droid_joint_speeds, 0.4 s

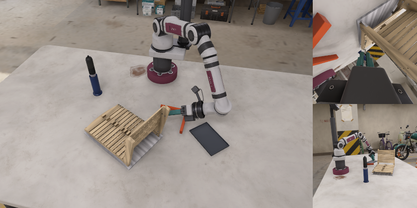R joints -38 67 74 -83 115 -19, 378 77 88, -3 -92 -39, 65 -31 69, 6. Camera 993 191 765, -69 -16 -70, -22 98 -1

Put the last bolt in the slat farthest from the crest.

[-0.06, -0.04, 0.48, -0.44, -0.24, -0.63, 0.95]
